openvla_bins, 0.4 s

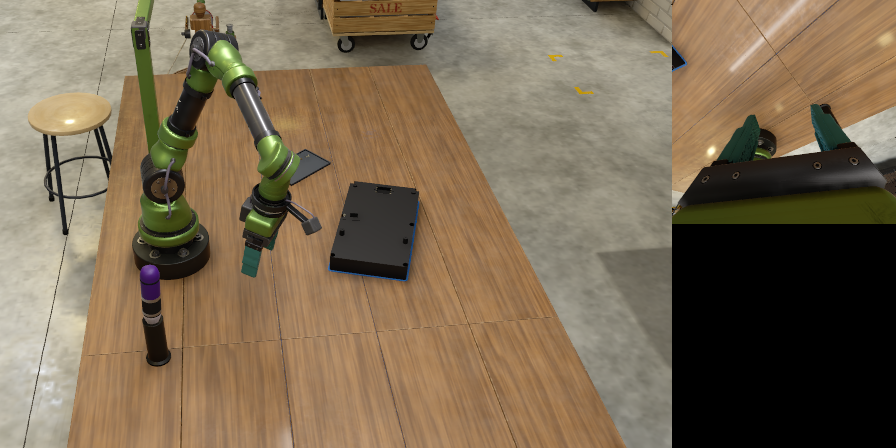R -144 59 1441, -22 73 65, -32 57 -75, 72. Camera 1902, 3 -79 -61

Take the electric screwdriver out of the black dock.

69 145 89 132 149 156 196
